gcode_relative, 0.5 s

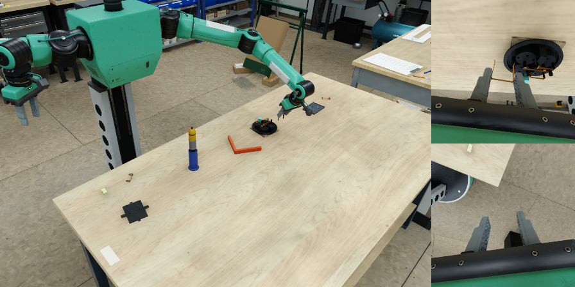R 329 -487 408, -8 -6 -99, 54 -84 1, 42. L 566 556 99, -50 9 -86, -21 -98 2, 35. Base. Camera 1378 -685 960, -59 56 -59, 69 73 0

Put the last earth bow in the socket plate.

T2 G91 G1 X-24.1 Y-33.9 Z-2.7 A-2.0 B-3.6 C1.1 S25.4
